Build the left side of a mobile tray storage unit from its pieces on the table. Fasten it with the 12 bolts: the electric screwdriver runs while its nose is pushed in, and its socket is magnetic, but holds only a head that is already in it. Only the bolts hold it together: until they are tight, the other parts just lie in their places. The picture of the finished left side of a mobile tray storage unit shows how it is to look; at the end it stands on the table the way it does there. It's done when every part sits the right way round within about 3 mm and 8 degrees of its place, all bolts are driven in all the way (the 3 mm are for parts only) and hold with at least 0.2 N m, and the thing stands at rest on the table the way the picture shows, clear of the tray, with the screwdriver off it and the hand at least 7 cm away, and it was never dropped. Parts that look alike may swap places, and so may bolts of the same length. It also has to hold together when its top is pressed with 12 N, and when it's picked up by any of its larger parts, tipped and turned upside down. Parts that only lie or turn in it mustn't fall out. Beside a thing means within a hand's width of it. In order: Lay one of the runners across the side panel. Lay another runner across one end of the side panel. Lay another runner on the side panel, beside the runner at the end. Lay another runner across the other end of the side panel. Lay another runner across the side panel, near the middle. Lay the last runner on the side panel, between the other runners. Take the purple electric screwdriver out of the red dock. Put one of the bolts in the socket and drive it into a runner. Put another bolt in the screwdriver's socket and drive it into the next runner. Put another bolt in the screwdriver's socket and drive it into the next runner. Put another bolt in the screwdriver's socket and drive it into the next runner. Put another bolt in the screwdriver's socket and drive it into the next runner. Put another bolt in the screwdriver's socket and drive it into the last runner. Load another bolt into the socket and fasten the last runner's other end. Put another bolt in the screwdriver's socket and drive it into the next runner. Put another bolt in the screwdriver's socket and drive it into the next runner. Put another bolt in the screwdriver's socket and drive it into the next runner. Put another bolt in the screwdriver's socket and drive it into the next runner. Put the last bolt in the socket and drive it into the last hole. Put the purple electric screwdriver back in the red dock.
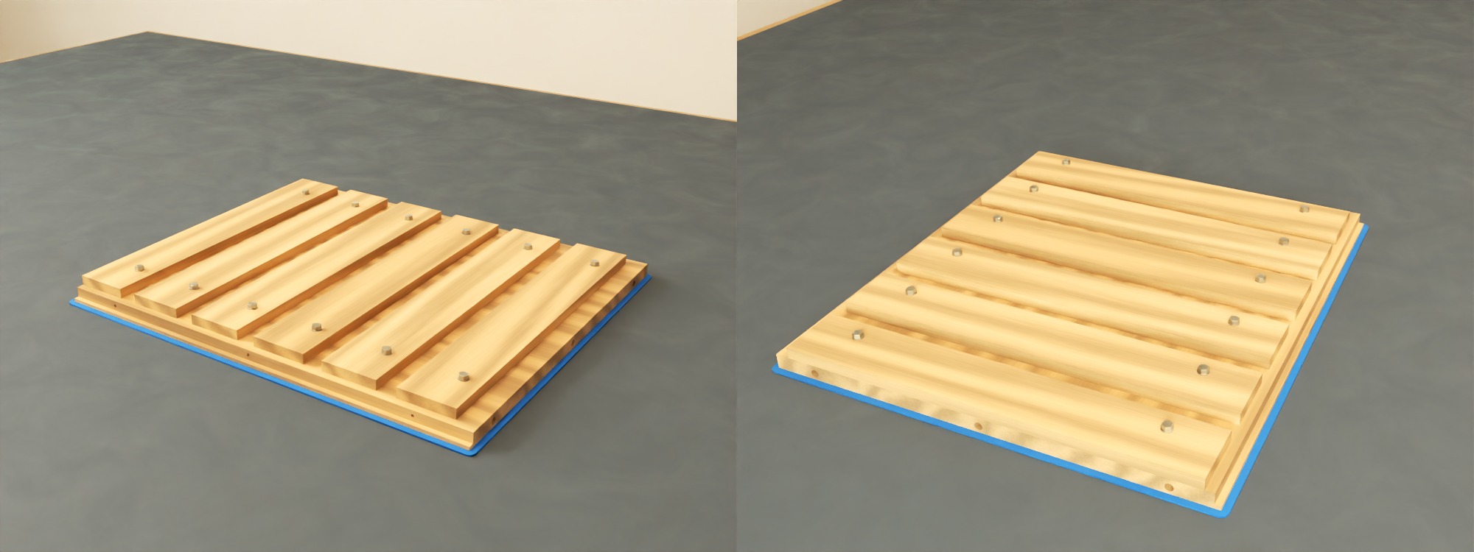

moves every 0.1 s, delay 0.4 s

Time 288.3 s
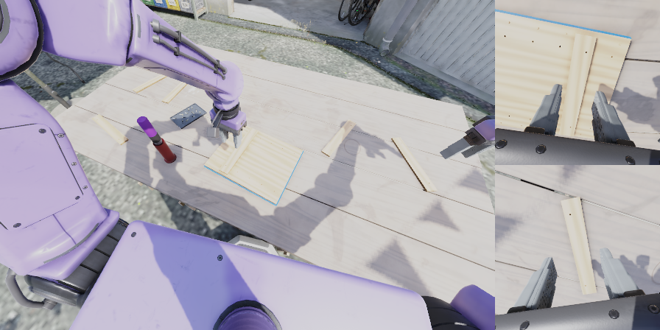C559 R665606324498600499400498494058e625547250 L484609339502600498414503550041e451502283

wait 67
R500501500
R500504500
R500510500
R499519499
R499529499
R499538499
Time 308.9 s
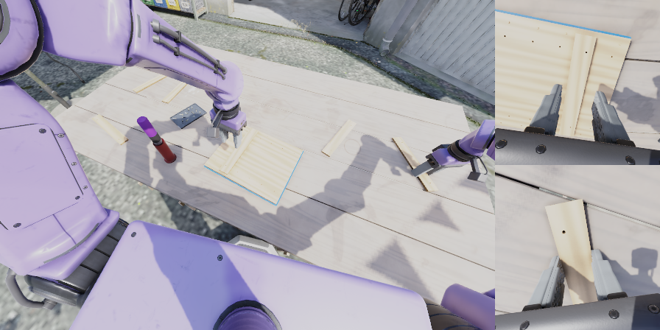C559 R665636323498600499400498493037e627558251 L484609339502600498414503550041e450502282

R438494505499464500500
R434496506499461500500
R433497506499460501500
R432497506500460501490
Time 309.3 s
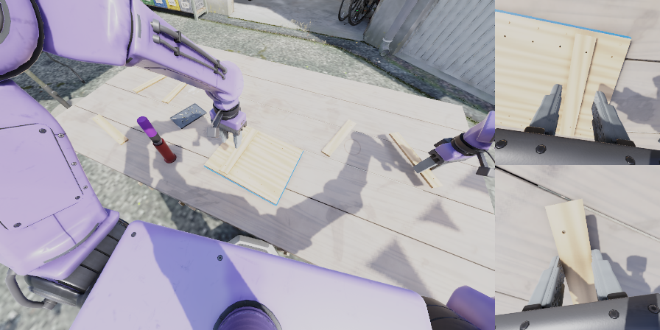C559 R655629324498600499403498474037e628554247 L484609339502600498414503550041e451502283

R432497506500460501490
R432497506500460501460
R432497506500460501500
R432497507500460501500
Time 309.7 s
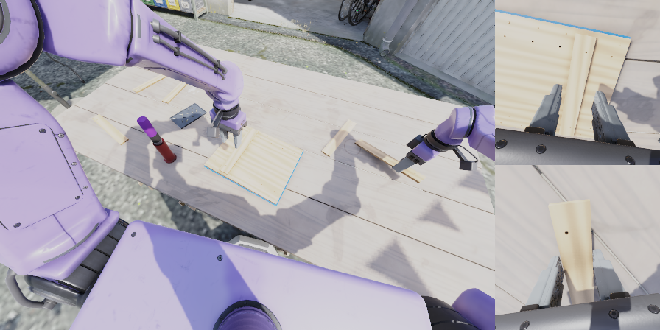C559 R633628327499600498425498434040e628551245 L484609339502600498414503550041e451502283

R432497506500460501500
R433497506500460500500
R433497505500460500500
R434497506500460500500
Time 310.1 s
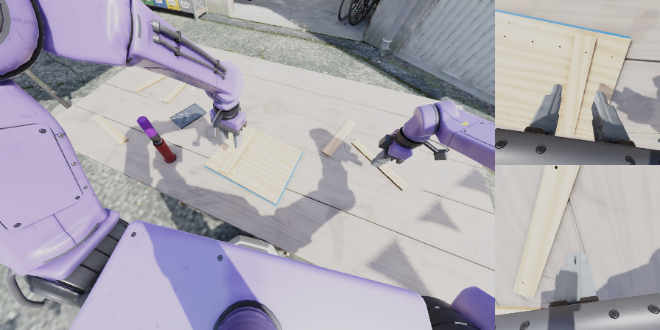C559 R610627329500600498462498407000e625548249 L484609339502600498414503550041e451502283

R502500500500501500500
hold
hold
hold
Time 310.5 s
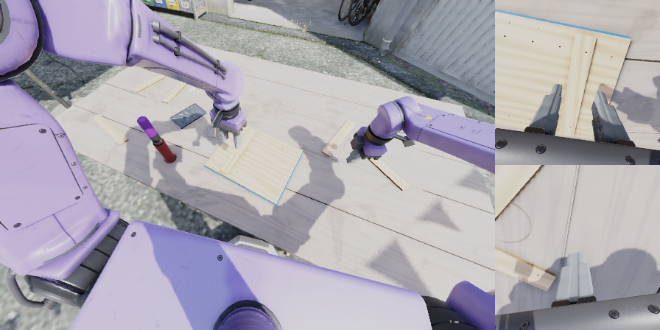C559 R588626331501600498508498400000e620545258 L484609339502600498414503550041e451502283

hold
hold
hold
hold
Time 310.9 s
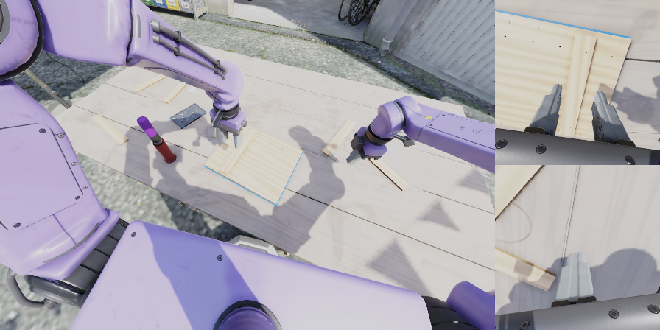C559 R593626331501600498496498400000e621546255 L484609339502600498414502550041e450502283

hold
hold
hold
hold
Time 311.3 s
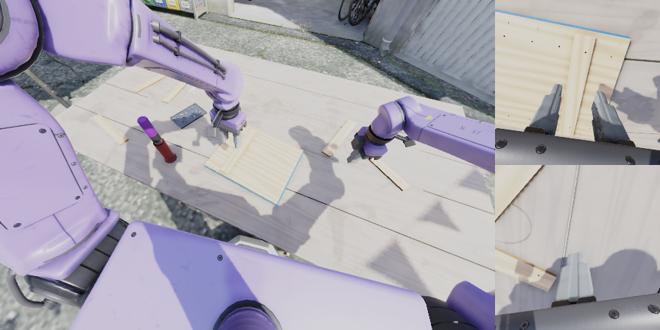C559 R594626331501600498496498400000e622546255 L484609339502600498414503550041e451502283

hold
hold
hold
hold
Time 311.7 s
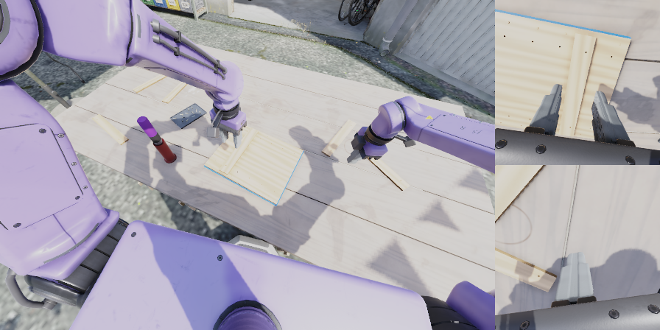C559 R594626331501600498496498400000e622546255 L484609339502600498414503550041e451502283

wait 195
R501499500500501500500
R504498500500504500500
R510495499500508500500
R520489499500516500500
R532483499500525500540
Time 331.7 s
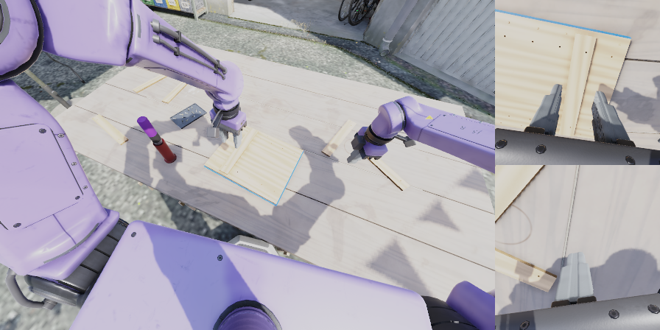C559 R594626331501600498495498400000e622546255 L484609339502600498414503550041e451502283

R544477499500534500540
R553474498500541500540
R558471498500545500518
R559470497500546500500
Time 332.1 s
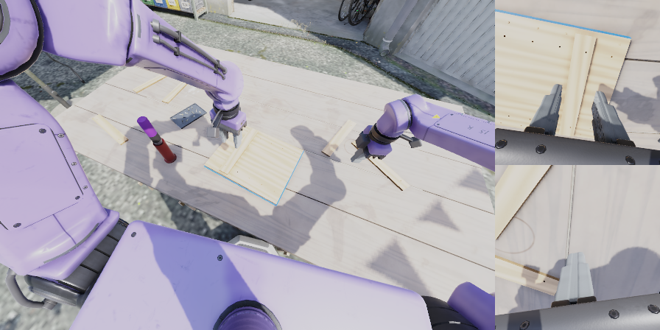C559 R600623331501600498480498402015e623545252 L484609339502600498414503550041e451502283

R553472497499542500500
R546476498499537500500
R533482499499527500500
R522488500500518499500
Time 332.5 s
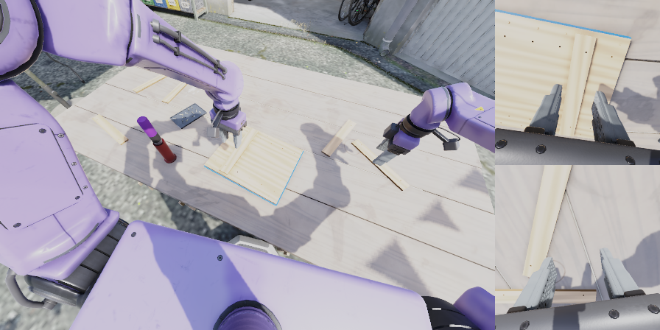C559 R618614330499600498436498423058e625545247 L484609339502600498414503550041e451502283

R511494499500509499500
R505497499
hold
hold
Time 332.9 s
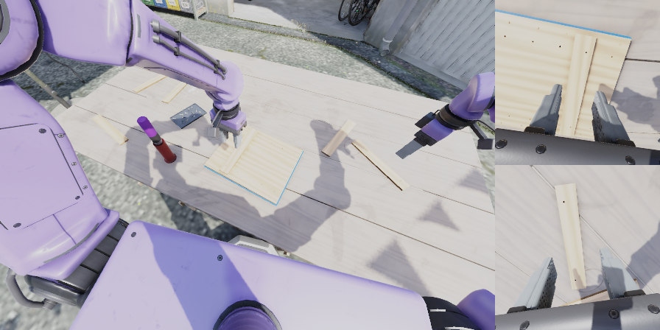C559 R631607329498600498413497450058e625544245 L484609339502600498414503550041e450502283

R500500500500500500500
hold
hold
hold
hold
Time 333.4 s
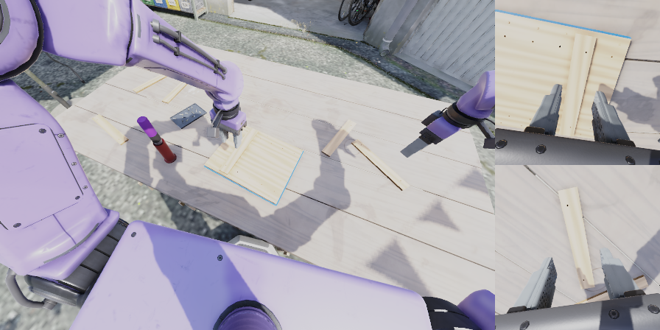C559 R633606329499600498412498453058e625544245 L484609339502600498414503550041e451502283

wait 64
R500501500
R500503500
R500508500
R500516500
R499524500
R499534500
R499542500
R500547500
R500547500
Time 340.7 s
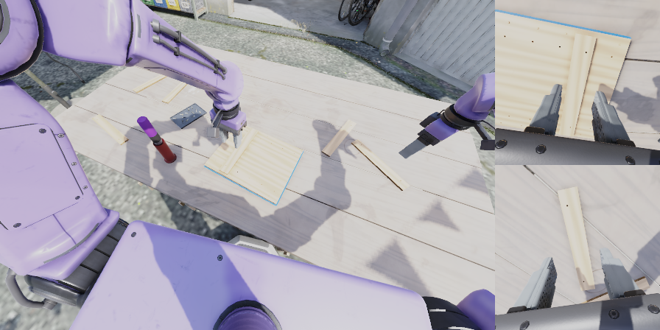C559 R633609329499600498412498453058e626545246 L484609339502600498414503550041e451502283

R500542500
R500534500
R500526500
R500519500
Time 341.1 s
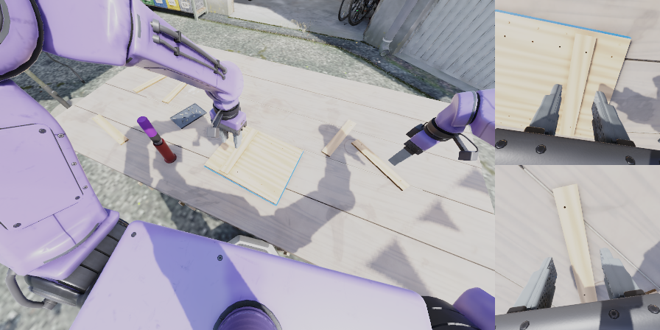C559 R633623329499600498412498453058e627550247 L484609339502600498414503550041e451502283

R500513500
R500508500
R500504500
hold
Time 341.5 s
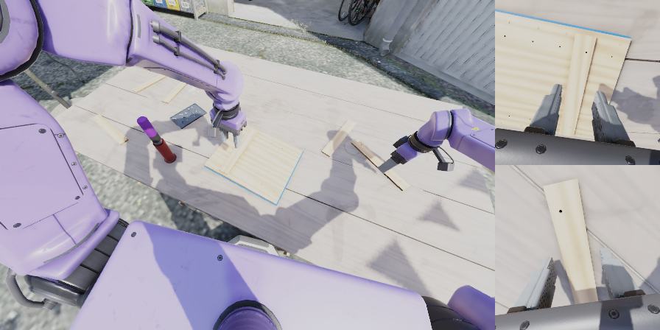C559 R633635329499600498412498453058e627554249 L484609339502600498414503550041e451502283

hold
R500500500500499500460
R500500500500499500460
R500500500500500500460
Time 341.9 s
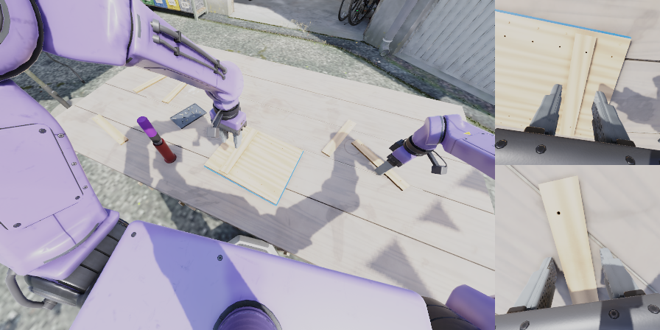C559 R633638329499600498412498453058e627555250 L484609339502600498414503550041e451502283

R500500500500500500490
R500500500500500500490
R500500500500500500490
hold
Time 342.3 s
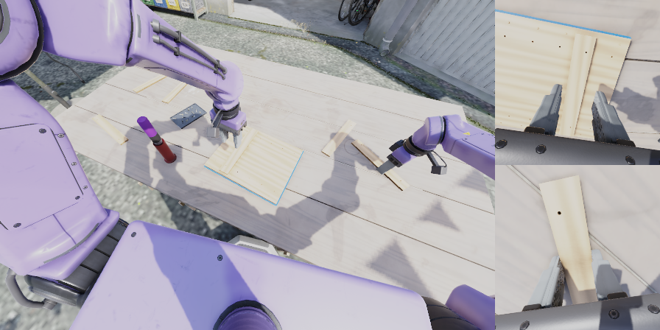C559 R633638329499600498412498453037e627555250 L484609339502600498414503550041e451502283

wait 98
R500498500
R500496500
R500492500
R500487500
R500485500
R500487500
R499492500
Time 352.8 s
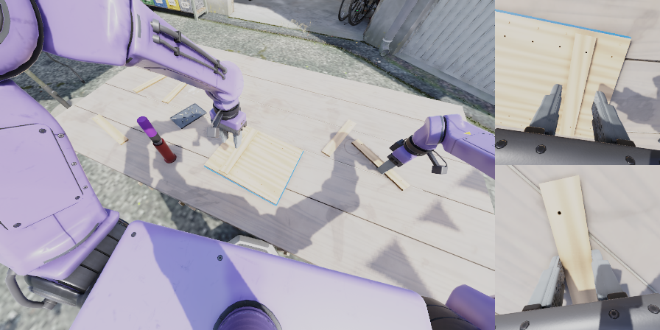C559 R633637329499600498412498453037e627554249 L484609339502600498414503550041e451502283

hold
hold
hold
hold
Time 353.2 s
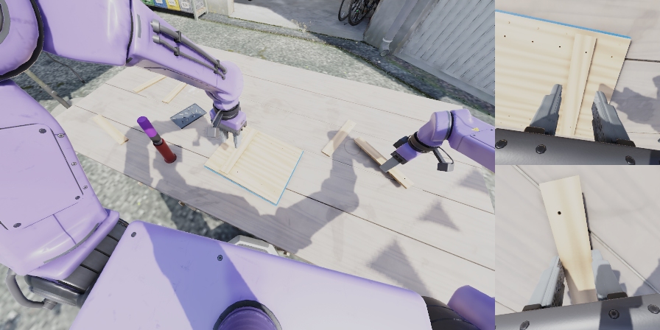C559 R633633329499600498412498453037e627553249 L484609339502600498414503550041e451502283

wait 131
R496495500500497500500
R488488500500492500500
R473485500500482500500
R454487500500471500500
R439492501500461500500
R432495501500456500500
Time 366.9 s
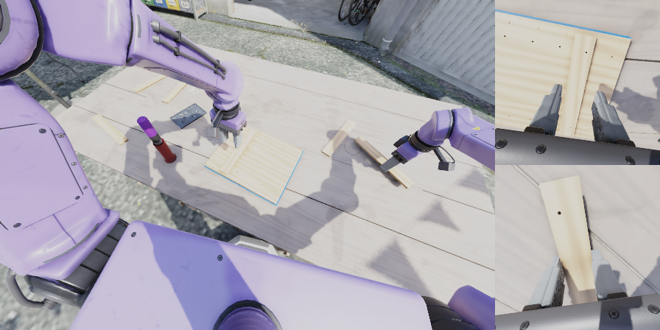C559 R632632329499600498412498452037e627552248 L484609339502600498414503550041e450502283

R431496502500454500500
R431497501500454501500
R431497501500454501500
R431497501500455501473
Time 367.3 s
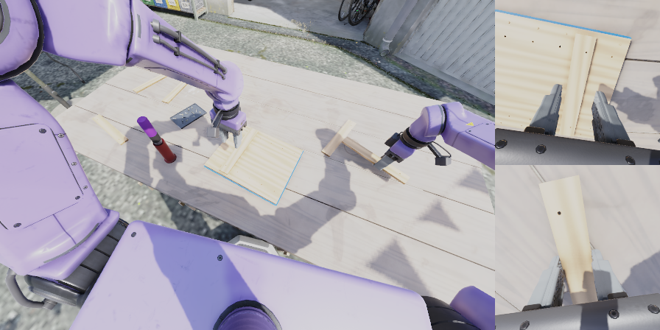C559 R617628330500600498433498426038e626549250 L484609339502600498414503550041e451502283

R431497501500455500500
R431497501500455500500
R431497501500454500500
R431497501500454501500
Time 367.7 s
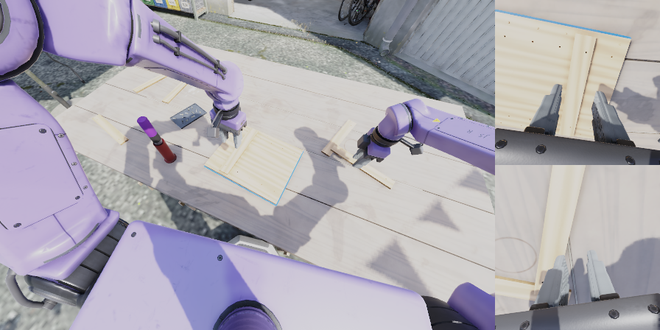C559 R594627330501600498481498402027e622546256 L484609339502600498414503550041e451502283

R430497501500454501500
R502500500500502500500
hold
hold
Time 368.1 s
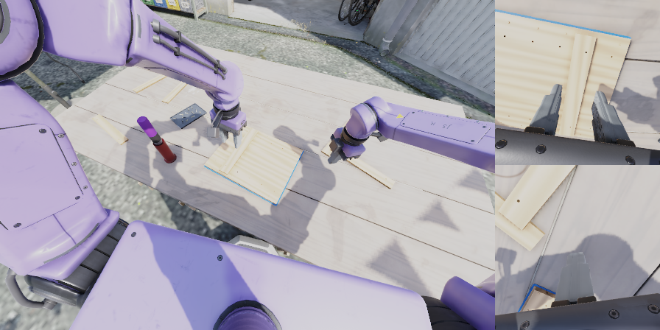C559 R570626331502600499533498406000e614542266 L484609339502600498414503550041e451502283

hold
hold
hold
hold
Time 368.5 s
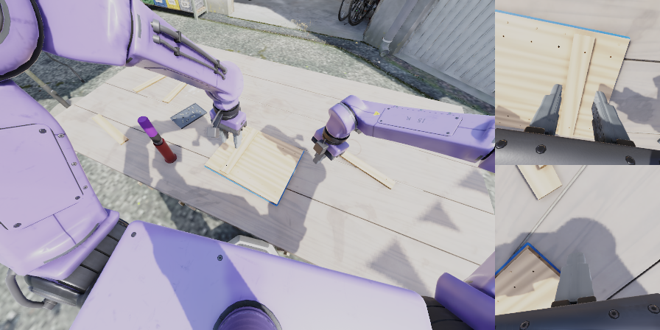C560 R567626331502600499540498408000e615542266 L485609339502600498414503550041e451502282

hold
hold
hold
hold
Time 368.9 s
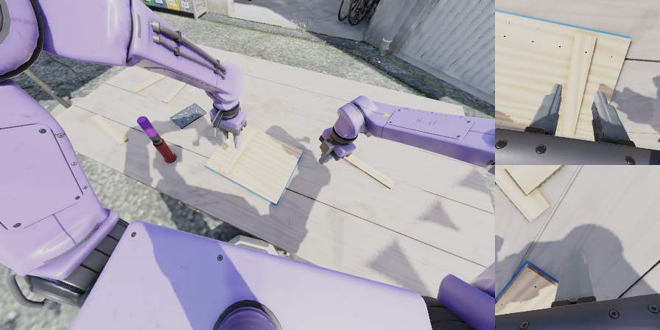C560 R568626331502600499538498407000e615542266 L485609339502600498414503550041e451502282

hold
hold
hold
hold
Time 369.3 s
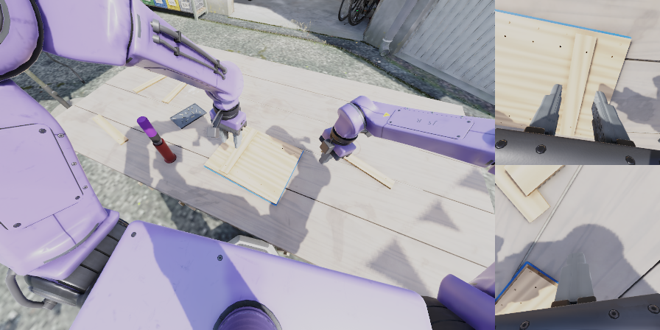C559 R568626331502600499538498407000e614542266 L484609339502600498414503550041e451502283

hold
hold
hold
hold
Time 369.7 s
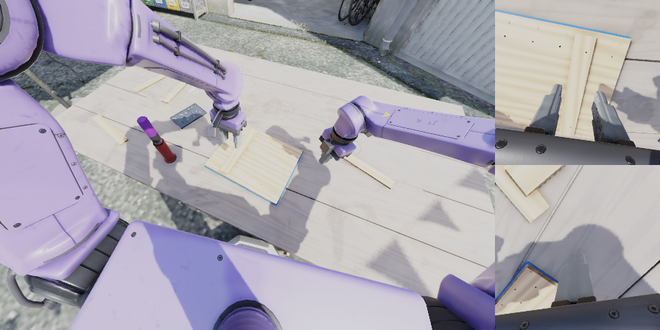C559 R568626331502600499537498407000e614542266 L484609339502600498414503550041e451502283

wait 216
R502499500500501500500
R506497499500504500500
R515494498500510500500
R525489497500517500500
R537485497500526501540
R548479497500533501540
R556476497500538501540
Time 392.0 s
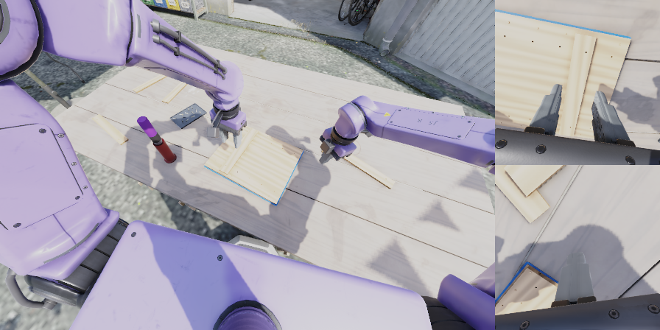C559 R569625331502600499535498406000e615542265 L484609339502600498414503550041e451502283

R560475496500541501518
R561475496499542501500
R561475496499542501500
R557476496500539501500
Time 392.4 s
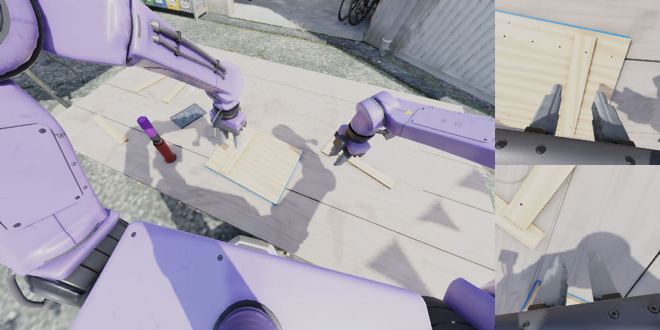C559 R582620330500600498506498400053e620542256 L484609339502600498414503550041e451502283

R550479496500535501500
R539483497500528500500
R528488498500520500500
R517493499500512499500
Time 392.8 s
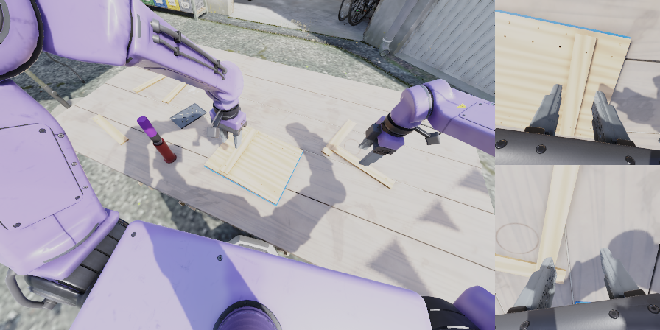C559 R602611328498600499460498409058e625543246 L484609339502600498414503550041e451502283

hold
hold
hold
hold
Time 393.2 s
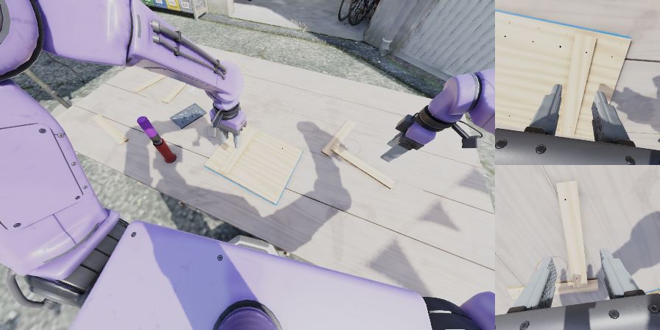C559 R615606327497600500433498426058e626543243 L484609339502600498414503550041e450502283

hold
hold
hold
hold
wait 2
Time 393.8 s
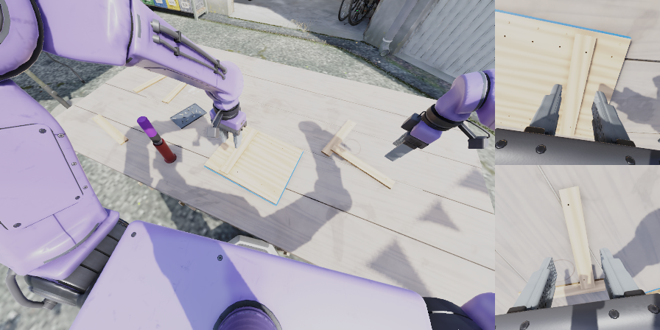C559 R616606327497600500431498428058e626543243 L484609339502600498414503550041e451502283

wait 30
R500501500
R500505500
R500511500
R499520500
R499530500
R499539500
R499545500500500501500
R499547500
R499544500
